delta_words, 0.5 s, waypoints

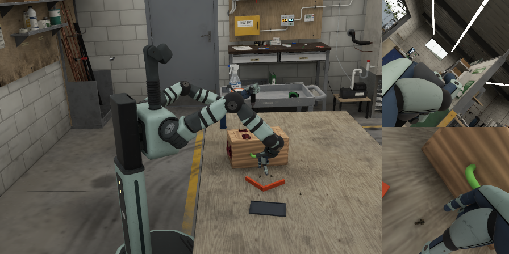R 308 845 1661, -2 100 0, -23 0 97, 50, tips 12 -4 104, 13 79 106, 6 37 62, -8 34 55. L 353 547 2073, 53 -31 -79, -76 23 -60, 0, tips 33 -53 86, 16 -30 64, 5 -28 61, -8 -26 55. Base. Camera 892, -2 34 94, 100 5 0

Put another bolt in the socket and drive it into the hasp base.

R right 26 down 12 away 7 tipnear 2 ccw 1 tipleft 7 close 16t500509493i501483485m500500500r500500500 L up 1 tipaway 0t496489494i501494478m500490484r501489486 B500500500
